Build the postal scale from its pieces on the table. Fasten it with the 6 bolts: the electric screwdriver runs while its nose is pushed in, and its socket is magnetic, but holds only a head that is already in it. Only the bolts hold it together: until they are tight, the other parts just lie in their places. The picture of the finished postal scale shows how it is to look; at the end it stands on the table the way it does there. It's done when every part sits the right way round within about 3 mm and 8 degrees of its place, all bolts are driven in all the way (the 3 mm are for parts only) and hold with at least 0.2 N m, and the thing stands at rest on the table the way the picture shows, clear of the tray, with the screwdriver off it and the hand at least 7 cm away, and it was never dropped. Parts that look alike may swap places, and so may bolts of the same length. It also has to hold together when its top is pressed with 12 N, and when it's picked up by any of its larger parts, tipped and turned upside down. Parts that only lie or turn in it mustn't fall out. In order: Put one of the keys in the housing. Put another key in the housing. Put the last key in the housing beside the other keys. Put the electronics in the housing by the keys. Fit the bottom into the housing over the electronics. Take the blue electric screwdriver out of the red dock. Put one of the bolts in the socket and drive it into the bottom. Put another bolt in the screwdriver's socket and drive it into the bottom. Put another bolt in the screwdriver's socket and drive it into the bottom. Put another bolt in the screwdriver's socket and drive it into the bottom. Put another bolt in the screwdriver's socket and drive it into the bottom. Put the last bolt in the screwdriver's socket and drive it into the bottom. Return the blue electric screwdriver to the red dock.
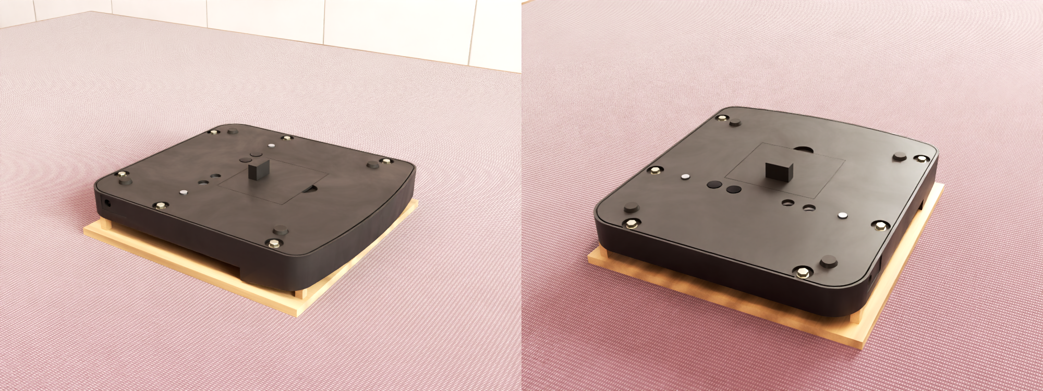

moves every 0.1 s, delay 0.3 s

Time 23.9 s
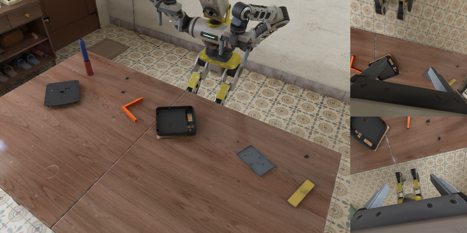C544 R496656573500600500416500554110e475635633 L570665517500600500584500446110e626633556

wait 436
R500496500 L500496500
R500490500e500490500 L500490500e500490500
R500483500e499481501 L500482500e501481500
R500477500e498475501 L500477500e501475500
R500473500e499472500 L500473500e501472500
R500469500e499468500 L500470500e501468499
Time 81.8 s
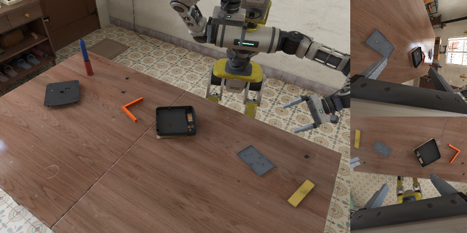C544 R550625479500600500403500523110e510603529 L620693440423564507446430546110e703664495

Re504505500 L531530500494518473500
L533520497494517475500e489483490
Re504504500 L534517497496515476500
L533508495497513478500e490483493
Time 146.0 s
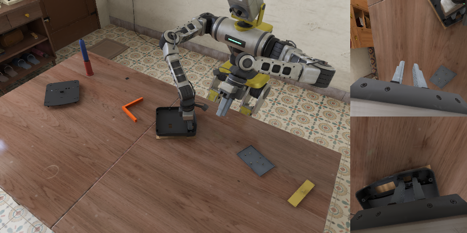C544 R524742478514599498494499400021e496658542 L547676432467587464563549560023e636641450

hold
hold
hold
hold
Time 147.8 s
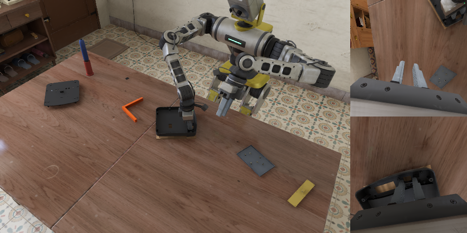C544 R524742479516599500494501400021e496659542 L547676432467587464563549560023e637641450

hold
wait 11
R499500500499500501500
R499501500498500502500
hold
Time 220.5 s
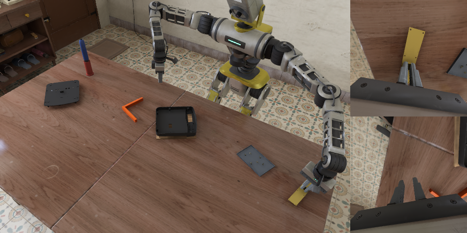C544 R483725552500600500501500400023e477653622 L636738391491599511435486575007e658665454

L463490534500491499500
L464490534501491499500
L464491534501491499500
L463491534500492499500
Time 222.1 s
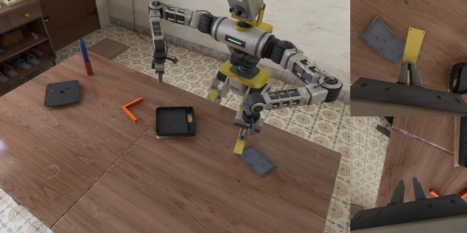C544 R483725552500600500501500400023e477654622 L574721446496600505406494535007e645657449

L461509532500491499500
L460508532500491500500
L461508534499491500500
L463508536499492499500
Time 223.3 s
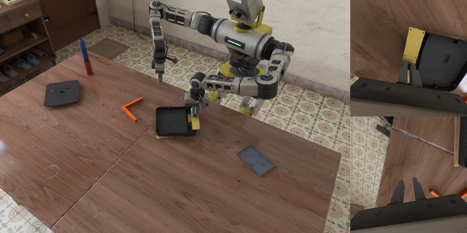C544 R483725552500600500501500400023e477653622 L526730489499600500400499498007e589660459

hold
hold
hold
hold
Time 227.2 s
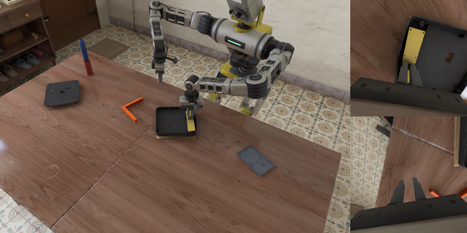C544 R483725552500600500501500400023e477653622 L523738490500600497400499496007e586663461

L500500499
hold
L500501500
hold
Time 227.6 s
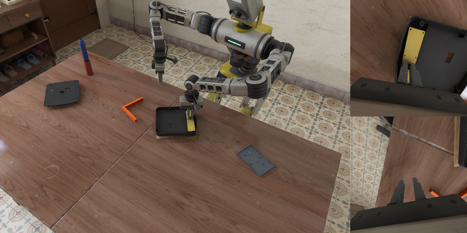C544 R483725552500600500501500400023e477653622 L523738490500600496400500496007e585663461

L500500500
L501500499
L500500500
hold
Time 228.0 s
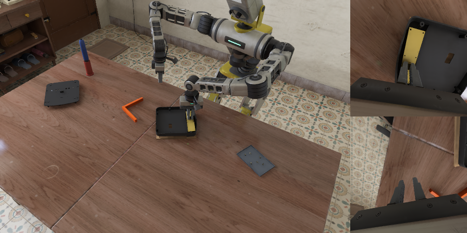C544 R483725552500600500501500400023e477653622 L523738490500600496400500496007e585663461

L499500500
L500501499
L501501500501499501500
L501501501502499501500
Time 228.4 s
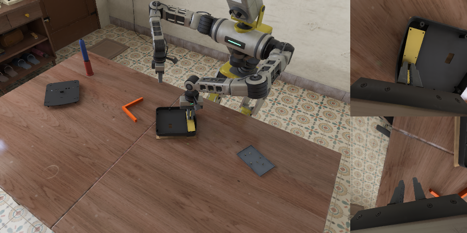C544 R483725552500600500501500400023e477653622 L523739490500600496400500496007e585663461

L499501500501501500500
L499501500501502499500
L500501500501500500500
L500500500500498500500
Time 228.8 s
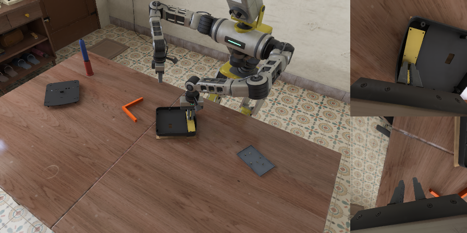C544 R483725552500600500501500400023e477653622 L523739490499600498400499496007e586664461

L499501500500500500500
L499501500501501500500
L500501499
L500501499501499500500
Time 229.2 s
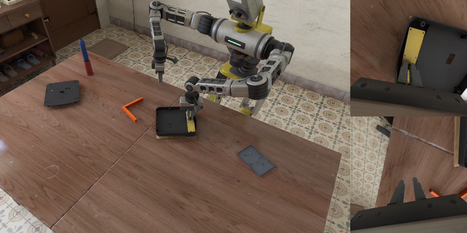C544 R483725552500600500501500400023e477653622 L523739490500600498400500496007e586664461

L499501499500500500500
L499501500500501500500
L499502500
L500502499500500501500
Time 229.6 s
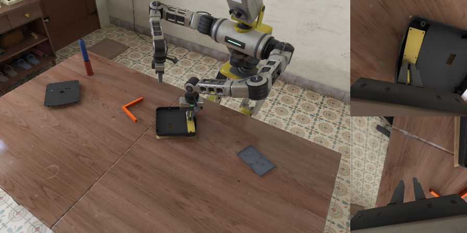C544 R483725552500600500501500400023e477653622 L523740490500600499400500496007e586664461

hold
hold
L500502499500500500500
hold
hold
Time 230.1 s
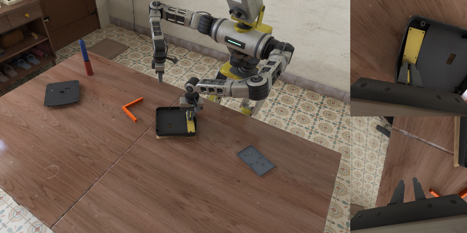C544 R483725552500600500501500400023e477653622 L523740490499600500400499496007e586665461

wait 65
L500502500500500500515
L500502500500500500510
hold
hold
L500499500
L500493500
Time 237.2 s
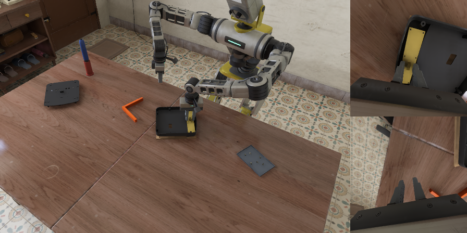C544 R483725552500600500501500400023e477653622 L523740490499600500400499496017e586665461

L500487501
L500485500
L501486499
L505488496500502500500
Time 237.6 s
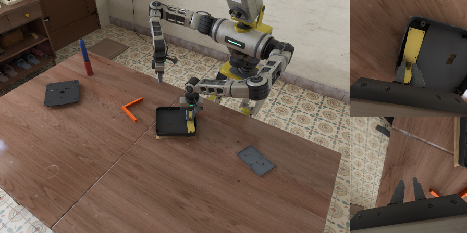C544 R483725552500600500501500400023e477653622 L523738490499600500400499496017e587663460

L509489491500504500500
L516487483500507500500
L523484477500510500500
L527482474500512500500
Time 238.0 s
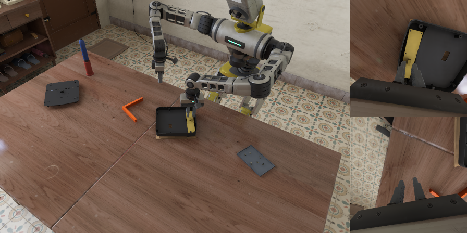C544 R483725552500600500501500400023e477653622 L525732488499600500400499499017e590660459

L529480473500513499500
L530480474500513499500
L529480475500513499500
L526481475500512499500
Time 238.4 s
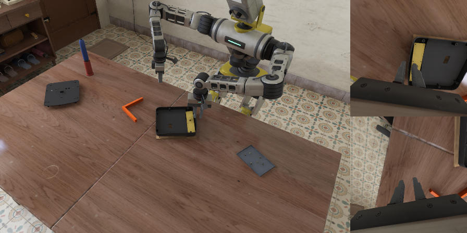C544 R483725552500600500501500400023e477653622 L535725479499600500401499513017e603656452

L523484476500511499500e528491496
L517488482500508500500
L512493489500505500500
L506497495
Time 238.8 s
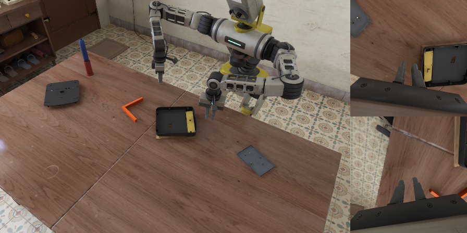C544 R483725552500600500501500400023e477653622 L548716466500600500406500534017e618652449

hold
hold
hold
hold
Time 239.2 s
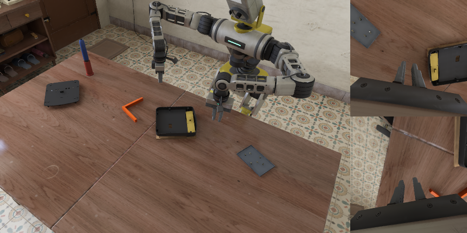C544 R483725552500600500501500400023e477654622 L552714463500600500408500538017e622651449

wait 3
B499500498
R500500503 L497500502500501500500 B493500490
R499500509500502500500 L491499504500502500500 B483500477
R498500518500505500500 L485499509500504500500 B471501462
R498500523500506500500 L481499512500506500500 B462502450
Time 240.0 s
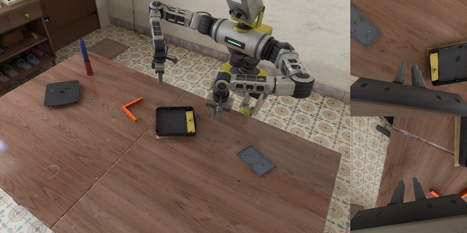C544 R484725555500600501500501400023e478654625 L550714465500600500408500540017e621651449

R500500524500505500500 L481499513500506500500 B455502440
R501500521500505500500 L483499512500505500500 B450503433
R501500517500504500500 L487500511499504501500 B447504429
R502499511500503500500 L492500508 B446504428
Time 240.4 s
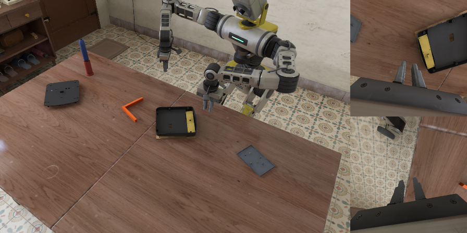C544 R497725596500600500475501403023e504657661 L539714493501600501421500561017e606652460

R502499505 L496500504500501500500 B448503431
R500500500 L500500500 B453503437
R497500494500498500500 L504500494500499500500 B460502445
R495500488501497500500 L507501488500497501500 B468501456
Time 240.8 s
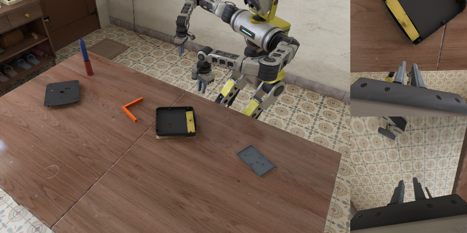C544 R524725636501600500451500413023e549660698 L539714526500600500439500579017e596652479

R493500483501496500500 L509501485501496500500 B477501469
R492500479500495500500 L511500481501495500500 B488501484
R491500478500494500500 L512500479500494500500 B499500493
R492501483500495500500 L509501484500495500500 B508500491
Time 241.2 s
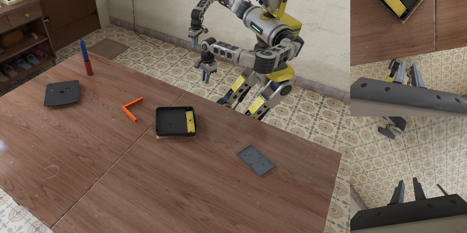C544 R539725648500600500445500416023e573658710 L547714537500600500445500583017e598652487

R496501494 L503501495 B515499481
R502500505500502500500 L497500505500502499500 B523499469
R506500512500504500500 L492500512500504499500 B530499459
R507501514500504500500 L490501514500504500500 B536499451
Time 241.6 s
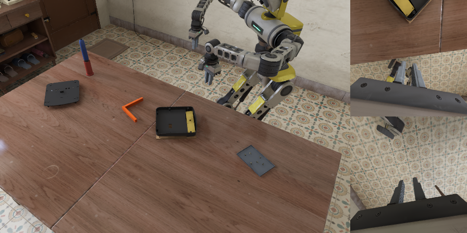C544 R535725646500600500446500416023e568655707 L543714534499600501444499583017e597652483

R508501513500504500500 L492501513500504500500 B542498443
R508501512500504500500 L494500513500504500500 B547497436
R508501511500503499500 L495500512500503500500 B551496430
R508500508500503499500 L496500511500503500500 B555496426
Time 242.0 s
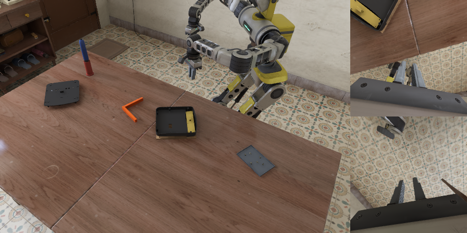C544 R532725661500600500431500428023e576658717 L519714550500600501461499592017e561652492

R506500506500503500500 L498500509500503500500 B557496423
R504500504 L498501506 B558496422
R504500502500501500500 L499500504500501500500 B557496422
B556496423
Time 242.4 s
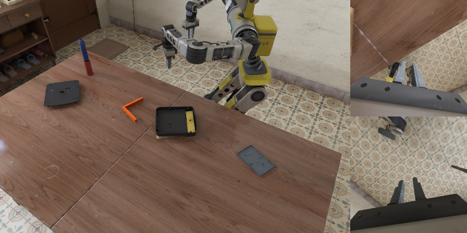C544 R529725685500600500412500452023e587660724 L483714583501600501490500600017e514652512

R500500500 L501500500 B555496426
R498500499500499500500 L501500497500499501500e501496498 B552496430
R495500499 L499500495500498501500 B548497435
R493500498500498500500 L499499493500498500500 B542498442
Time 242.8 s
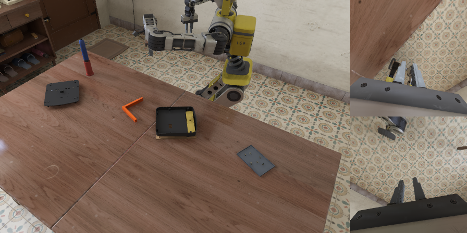C544 R528725702500600500404500471023e595660729 L462714612501600500511500599017e473652541

R491500497500497500500 L498499490500498500500 B536498451
R489499496500497500500 L498500487500497500500 B530499460
R487499497500496500500 L497500486500496500500 B523499469
R485500496500496500500e481490505 L496500485500496500500 B516500478
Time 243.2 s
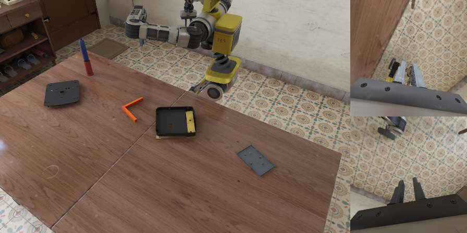C544 R527725716500600500401500486023e597659732 L448714637500600500526500597017e447651565

R485500495500496500500 L496499484500496500500 B508500489
R484500495500496500500 L497500483500496500500
R485500496500496500500 L497500484500496500500
R490499498500497500500 L498499490500497500500
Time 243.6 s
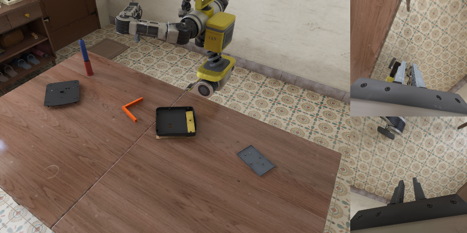C544 R522725720501600500401501487023e591655736 L442714642501600500527500596017e437651570

R495500499 L498500496500498500500
hold
L500500499
hold
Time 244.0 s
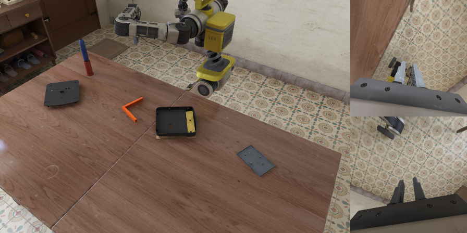C544 R517725719501600500401501483023e585654737 L441714637500600500522500597017e438651565

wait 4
R499500500 L500500499 B505500504
R496500499500499500500 L499500496500499500500 B515500511
R490501498500498500500 L497501492500498500500 B528501521
R487501496500497500500 L496501488500496500500 B540501530
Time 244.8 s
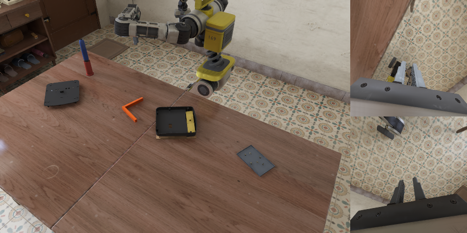C544 R517725719501600500401501483023e584654737 L441714637500600500522500597017e437651565

R486500495500496499500 L496501486500496500500 B550501537
R488500496500496499500 L498501488500497499500 B557502542
R490500497500497500500 L499501491500497499500 B562503545
R492500496500498500500 L500500492 B563503547
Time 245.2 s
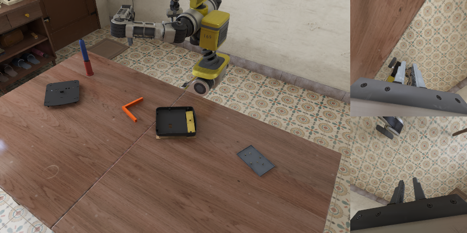C544 R494725721500600500404500472023e554653748 L427714631500600500511500599017e429651559

R495500497 L500500495500499500500 B562503546
R499500499 L500500498 B558502544
R502500501 L500500501 B552502539
R505500503500501501500 L500500505499501500500 B544501533
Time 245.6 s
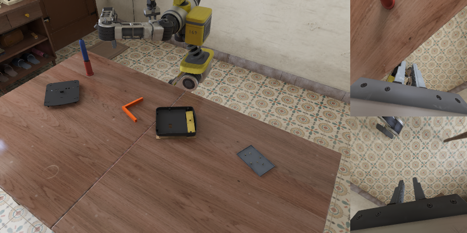C544 R451725723501600500410501456023e506652759 L402714623501600501494499600017e414652552

R507499504500502501500 L499499508500502500500 B534501525
R509499506500503500500 L499499510500503500500 B522501516
R512499508500504500500 L499499512500504501500 B509500507
R513500509500504500500 L499499514500504501500
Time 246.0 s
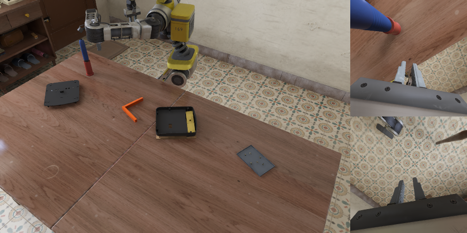C544 R421725723501600500415501447023e476653764 L382714618501600500483500599017e403652550

R511500508500503500500 L500499513500503500500
R506500504 L499500508500502500500
R502500501500501500500
R501500501 L500500501
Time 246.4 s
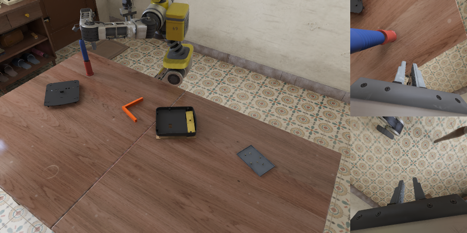C544 R421725726501600500414501450023e478654766 L378714622500600500487500599017e399652554

hold
hold
hold
hold
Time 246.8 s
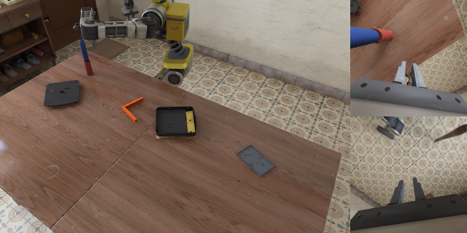C544 R422725726501600500413501451023e480654766 L378714623500600500488500599017e399652555

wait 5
L500500500500500500505
L499494499501500502500
L497486497501500504500
L495473494502499507500
L493461492504499510500
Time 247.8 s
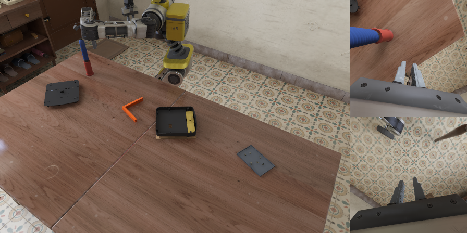C544 R422725727501600500413501451023e479654766 L378714623500600500488500599022e399651554

L492454489504499511500
L491454487504499511504
L490458484503499510500
L489463480502499509500
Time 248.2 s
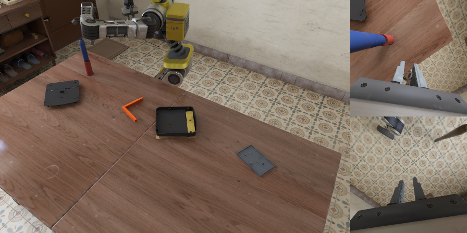C544 R422725727501600500413501451023e479654766 L375700620487599505487494599022e403646548

L488470476501499508500
L487477471500499506500e516496481
L484483465499499504500
L482489461498498503500
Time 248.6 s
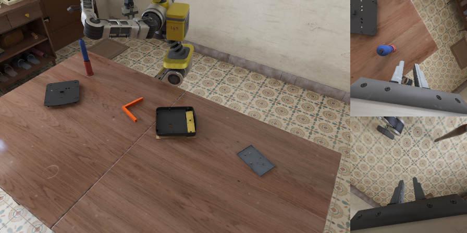C544 R422725727501600500413501451023e479654766 L371682613473596509487487598026e410642540

L480494457497498502500
L479498453496499501500
L478501451496498500500
L479502451496498500500
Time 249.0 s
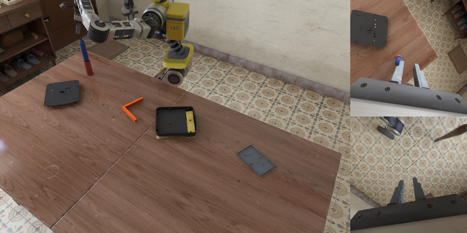C544 R422725727501600500413501451023e479654766 L363676597467594506486488598026e417644532

L480502452496498500500
L482502454496498500500
L483506457497498499500e507502494
L485511461498499498500
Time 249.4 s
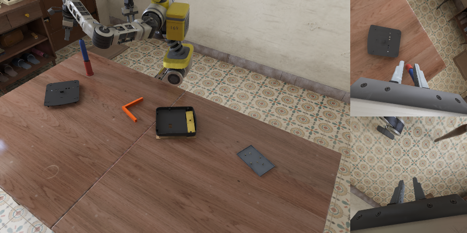C544 R422725727501600500413501451023e479654766 L353676573467594500483494598026e422647527

L486518466498499498500
L487526471499498497500
L490533477500499495500
L494539482501499493500
